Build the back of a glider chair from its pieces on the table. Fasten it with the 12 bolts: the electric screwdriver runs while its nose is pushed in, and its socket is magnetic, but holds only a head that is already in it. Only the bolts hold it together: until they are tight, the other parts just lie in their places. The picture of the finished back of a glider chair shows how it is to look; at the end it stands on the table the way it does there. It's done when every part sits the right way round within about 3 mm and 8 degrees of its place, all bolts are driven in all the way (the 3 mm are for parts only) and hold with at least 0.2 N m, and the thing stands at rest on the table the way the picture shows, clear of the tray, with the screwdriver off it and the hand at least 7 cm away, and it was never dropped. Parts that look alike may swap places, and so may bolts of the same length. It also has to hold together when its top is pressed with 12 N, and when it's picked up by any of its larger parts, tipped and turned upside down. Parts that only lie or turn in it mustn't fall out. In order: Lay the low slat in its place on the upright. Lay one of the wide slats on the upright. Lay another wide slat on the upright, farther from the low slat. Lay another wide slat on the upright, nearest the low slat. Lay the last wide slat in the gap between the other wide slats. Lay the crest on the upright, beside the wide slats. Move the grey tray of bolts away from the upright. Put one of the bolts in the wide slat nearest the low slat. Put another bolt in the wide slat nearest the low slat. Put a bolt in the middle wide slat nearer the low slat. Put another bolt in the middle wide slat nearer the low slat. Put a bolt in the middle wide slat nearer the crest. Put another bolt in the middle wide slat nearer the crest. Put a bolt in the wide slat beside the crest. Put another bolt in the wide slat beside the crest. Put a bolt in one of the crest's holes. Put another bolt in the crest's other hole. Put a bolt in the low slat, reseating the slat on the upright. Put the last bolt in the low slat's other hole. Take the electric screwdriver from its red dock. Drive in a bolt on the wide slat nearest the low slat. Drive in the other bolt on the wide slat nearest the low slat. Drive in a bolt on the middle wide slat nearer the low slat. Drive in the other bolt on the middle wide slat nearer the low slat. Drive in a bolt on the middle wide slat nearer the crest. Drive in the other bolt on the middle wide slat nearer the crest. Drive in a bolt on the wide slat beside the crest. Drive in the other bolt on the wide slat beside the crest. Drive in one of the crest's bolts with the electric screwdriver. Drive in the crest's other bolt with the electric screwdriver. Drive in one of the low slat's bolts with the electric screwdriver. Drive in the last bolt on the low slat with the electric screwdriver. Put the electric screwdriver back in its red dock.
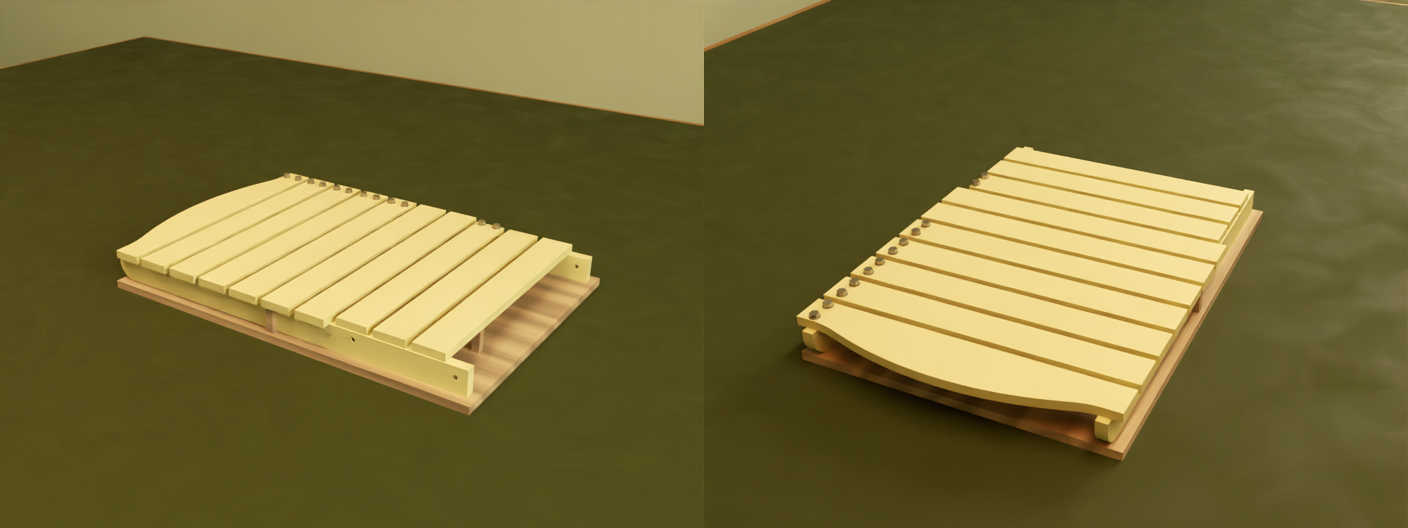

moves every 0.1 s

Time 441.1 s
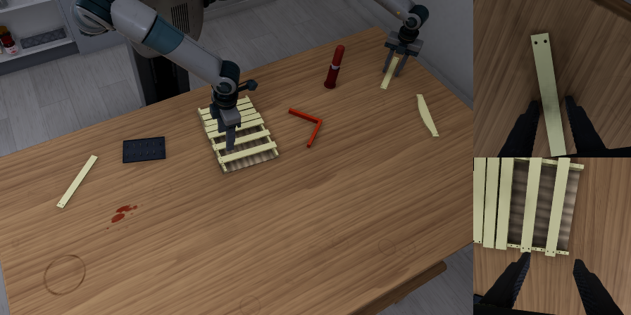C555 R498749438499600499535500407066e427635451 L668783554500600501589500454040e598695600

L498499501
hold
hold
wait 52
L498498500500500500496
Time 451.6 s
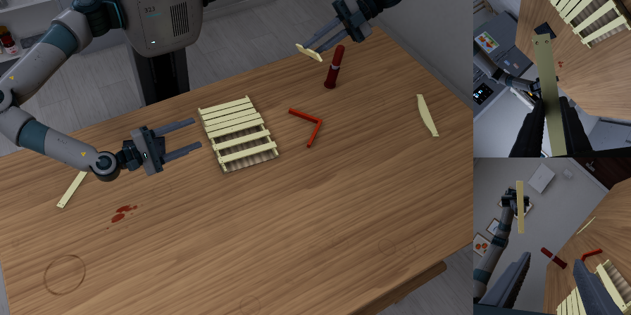C555 R478722425589501547523587455066e343701428 L554686467420544460559572463023e596673578

L449509462496497515500
L449513463496498515500
L450518463496498515500e501518471
L452522462496498515500
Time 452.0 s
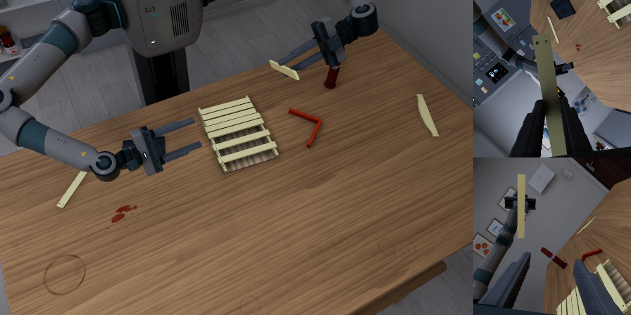C555 R478722425589501547523587455066e343701428 L535690454414527457545580460023e597678569

L455527463496498514500
L457532466497498513500
L460537470497498512500
L464541473497498511500
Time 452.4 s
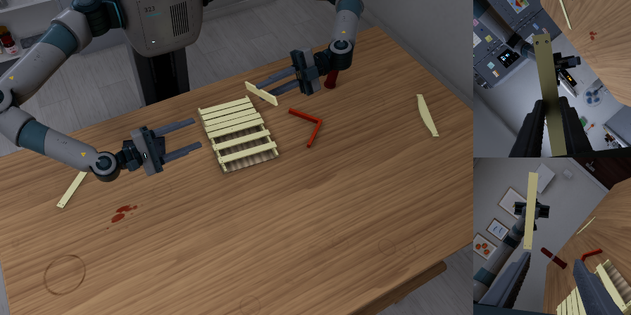C555 R478722425589501547523587455066e343701428 L520702442411512455532585458023e596689557

L467541476497499509500
L469538478498499508500
L471532480499499506500
L474524483499499505500
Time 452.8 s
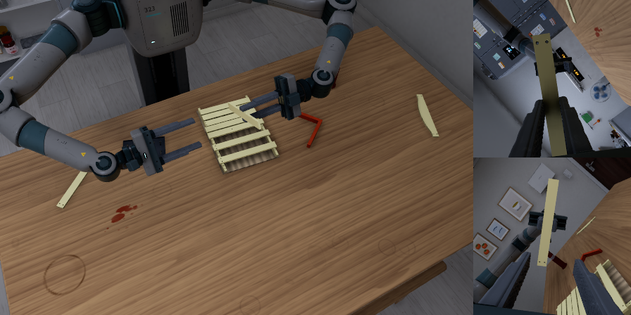C555 R478722425589501547523587455066e343701428 L509715433411502454524587457023e594703547

L479515487
L484507491
L490502495
hold
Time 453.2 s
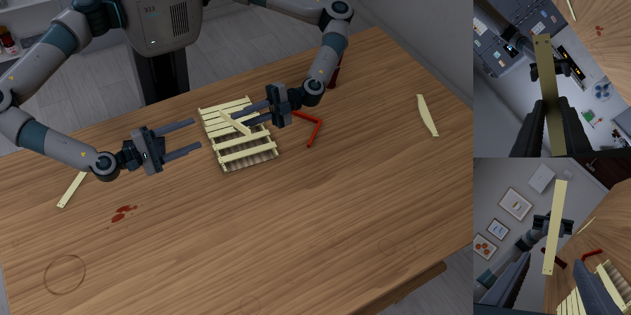C555 R478722425589500547523587455066e343701428 L504718430411501454523587456023e591707542

hold
hold
hold
hold
hold
hold
L499499501
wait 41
R501499503500500500472
R503500506
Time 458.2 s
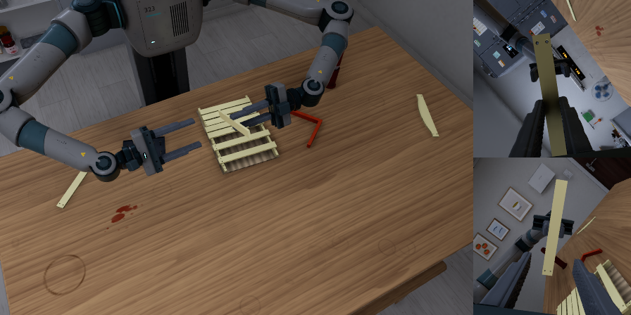C555 R478722425589500547523587455049e343701428 L503718430411501454523587456023e591707541

R507502511
R512504517
R517506523
R521508528
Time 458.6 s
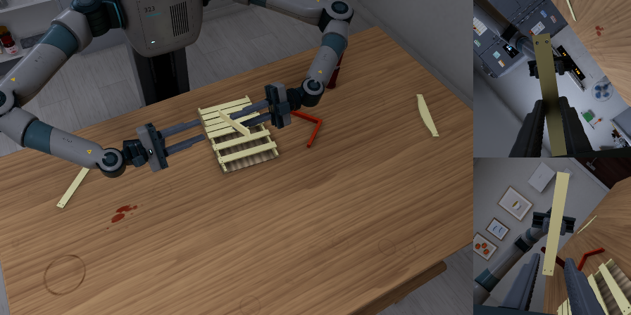C555 R482724430588500547523587456038e344703427 L503718430411501454523587456023e591707541

R523508530
R524507530
R522505526
R519504521
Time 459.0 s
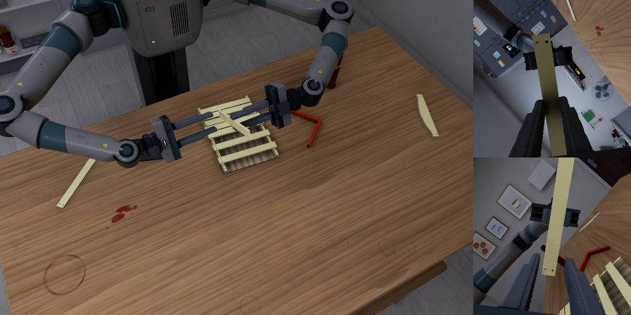C555 R490727440588500547523587456038e349706426 L503718430411501454523587456023e591707541

R515502516
R511501511
R508499508
R505498505501500499500
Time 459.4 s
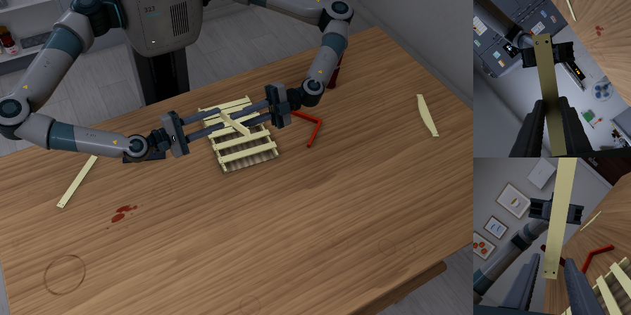C555 R495728444588500547523587456038e353708424 L503718430411501454523587456023e591707541

R503499503
hold
hold
R500499501
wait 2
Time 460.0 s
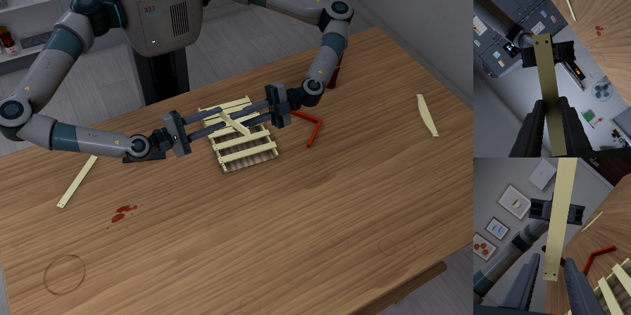C555 R496727445588499547524587456038e354709424 L503718430411501454523587456023e591707541

hold
hold
hold
hold
hold
hold
hold
hold
hold
hold
hold
hold
hold
hold
hold
hold
hold
R500499501
hold
hold
hold
hold
R500499501
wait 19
R500498502499500501500
hold
hold
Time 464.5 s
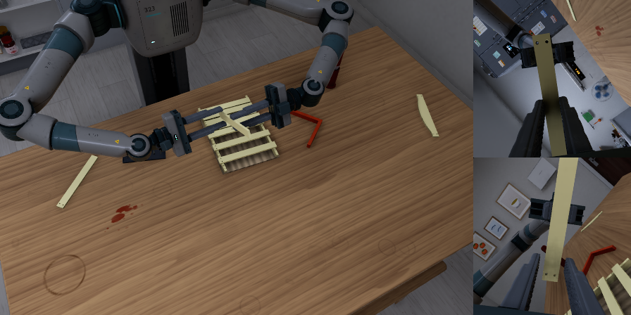C555 R496727445588500547523587456038e354708424 L503718430411501454523587456023e591707541

R500499501500500500500
hold
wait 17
R500499501500500500496
hold
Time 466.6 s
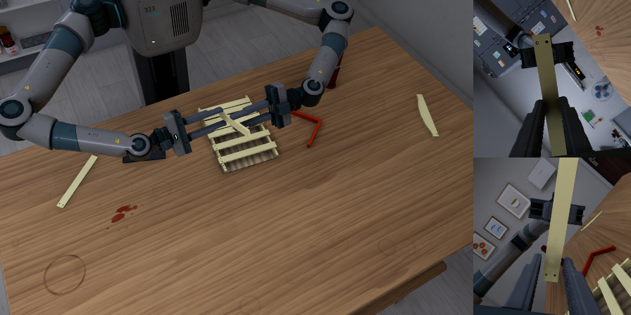C555 R496727445588500547523587456034e354708424 L503718430411501454523587456023e591707541

R500499501500500500496
hold
R499499501500500500496
hold
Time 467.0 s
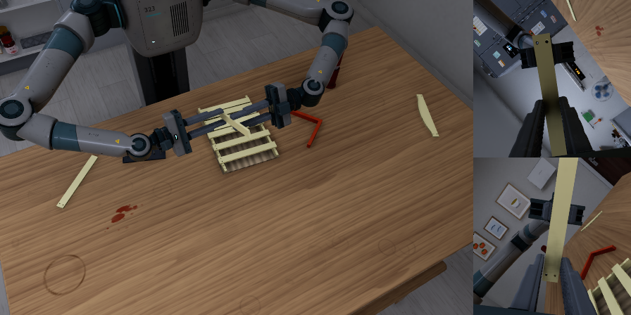C555 R496727445588500547523587456025e354708424 L503718430411501454523587456023e591707541

R499499501500500500496
hold
R500499501500500500496 L500499501
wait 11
L499499501500500500529
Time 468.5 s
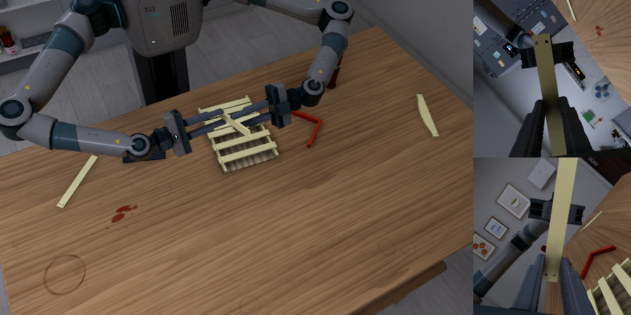C555 R497727445588500547523587456023e354708424 L504718430411501454523587456023e591707541

hold
hold
L500499501
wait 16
R499499501 L501499502
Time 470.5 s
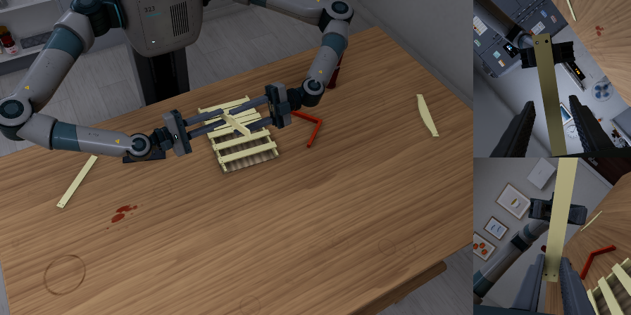C555 R497727445588500547523587456023e354708424 L504718430411501454523587456052e591707541

L506499504
R498499500 L513499507
R497499500 L521499512
R496498499499500499500 L528500517499500500500
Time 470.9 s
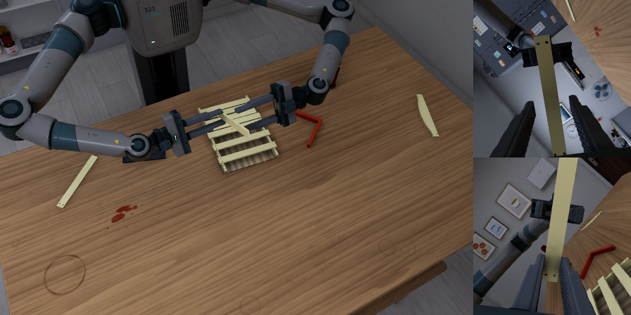C555 R496727445588500547523587456023e354708424 L509718432411501454523587456052e592707544

R495498499498500499500 L536500522498500499500
R494497498496500499500 L541500525497501497500
R494495498492500498500 L541499525494501494500
R495493500486499496500 L537499524490502490500
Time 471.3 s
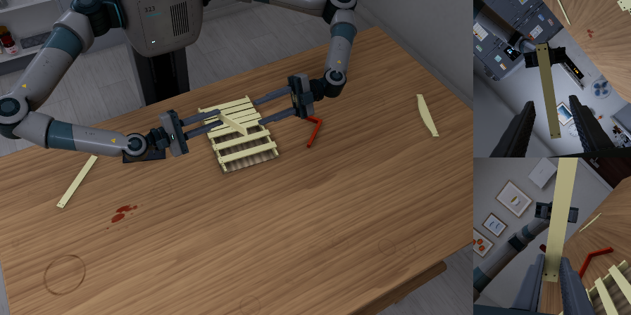C555 R494726444589502547524583450023e352707425 L523718441411502454527583452052e596706554

R497490502479498494500 L529498522485502485500
R499487503474498492500 L522498521482503480500
R499485503468497491500 L515498520478504476500
R499485503465497490500 L512498520475505474500
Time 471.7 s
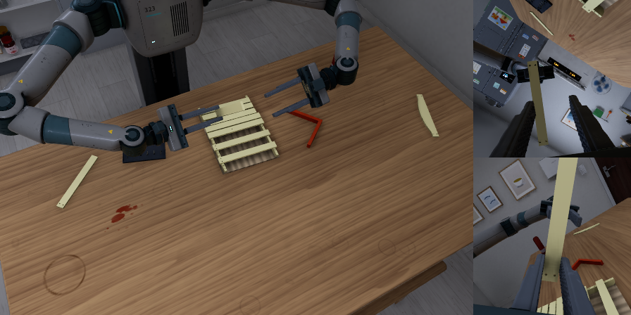C555 R494722444588509547534559427023e351702425 L531718448412514456543561433052e598703562

R500486504463496490500 L511499519474507473500
R500488505463495490500 L512500519474508473500
R500490504463494490500 L511501519475509473500
R500491504464493490500 L511500519475510473500
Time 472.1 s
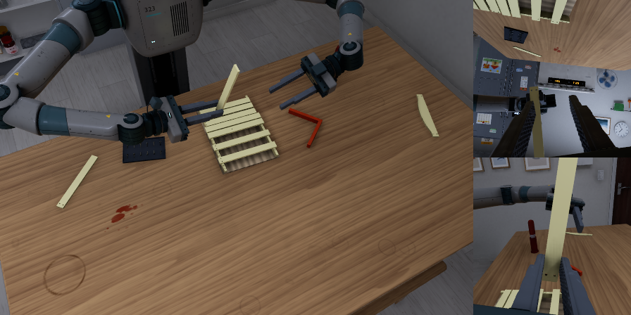C555 R494718446586520546544516412023e351695425 L536718455415529457549520415052e599699568

R500492504464492490500 L511501518476512474500
R500494504464491490500 L511501518476513474500
R499495503464490490500 L511501519476515474500
R499496503464489490500 L511502519477516474500
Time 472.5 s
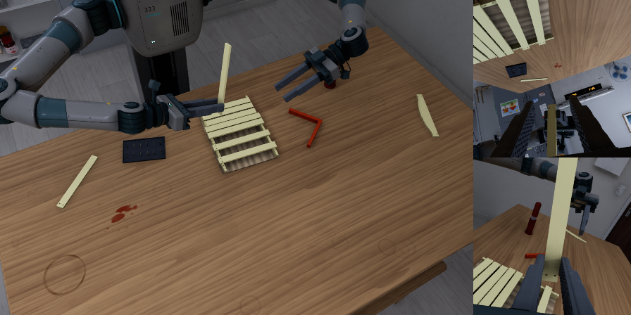C555 R494716447584530545553471420023e353690425 L540719461420544460534478408052e599697573

R499495504465488490500 L512502519478517474500
R499496504465487490500 L512502519478518475500e500492507
R499496504465486490500 L512502519479519475500
R499498504466485491500 L512503519479520476500
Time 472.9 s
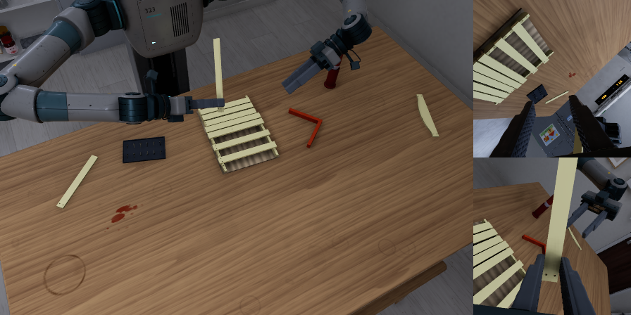C555 R494715448581539544558435451023e354687424 L545720468427558463502448415052e599695576

R499497504466485491500 L512503519480522476500
R499498504467484491500 L512503519481523476500
R499499504467483491500e509492498 L512501519482524477500
R499500504467481492500 L512501519483525477500
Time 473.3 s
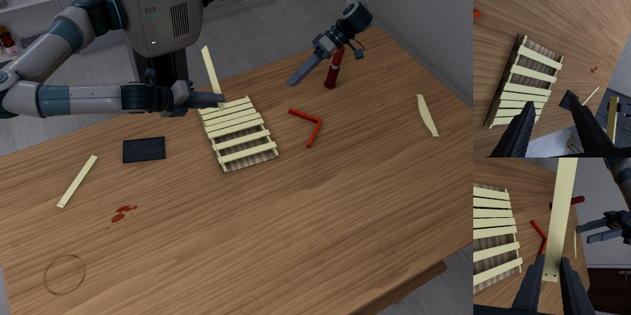C555 R494715449577549541555417495023e357684424 L549721475436569468462435435052e599693579

R499499504468481492500 L513502518484526478500
R499500505468480492500 L513503519484527478500
R499500504469479492500 L513504519485528479500
R499500504469478492500 L512503519486528479500
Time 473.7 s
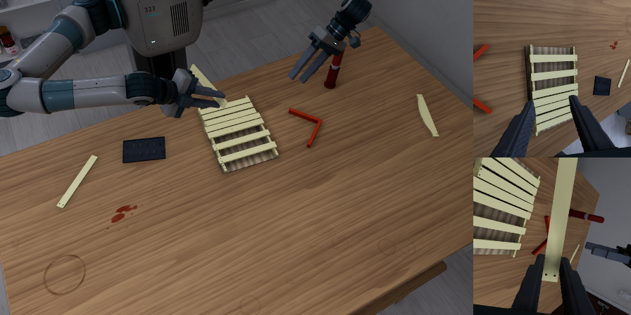C555 R494715450572558539542419541023e360682423 L554722481446580473427440467052e599692581

R499501503470478493500 L512504519488529480500
R499502503470477493500 L511504519488530480500
R498502503471476493500 L512504519489531481500
R498502503471475493500e513497498 L513504520490532481500
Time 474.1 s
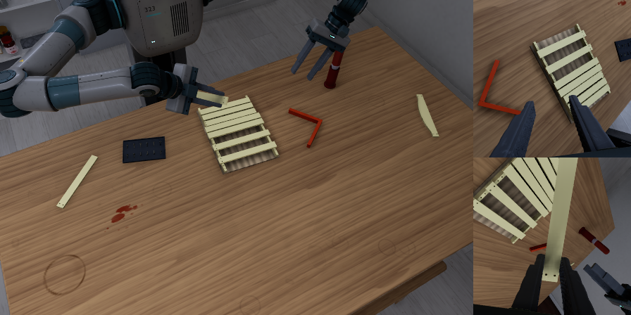C555 R494716451566566536518439577023e365681422 L559724488458588478409458506052e599691582

R498503503472474494500 L513503520492533482500
R499503503472474494500 L513503520493533482500
R499504503473473495500 L513503519494533483500e499496500
R499505503474472495500e516499498 L513503519495534483500
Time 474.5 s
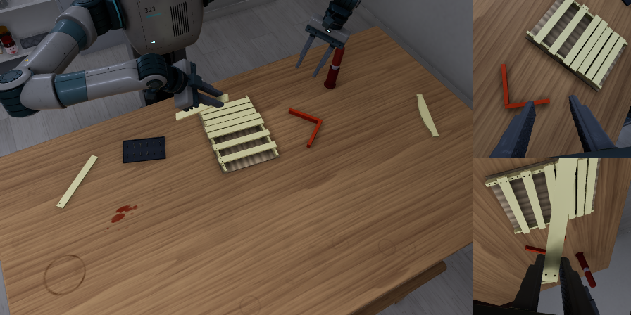C555 R494718452559573533485470594023e369680422 L564726495471594485414480546052e599691583

R498504503474472495500 L513503519497535484500
R498503503475471495500 L513504519498535485500
R497506504476470496500 L513506519499535486500
R498506503477470497500 L513506518500535486500
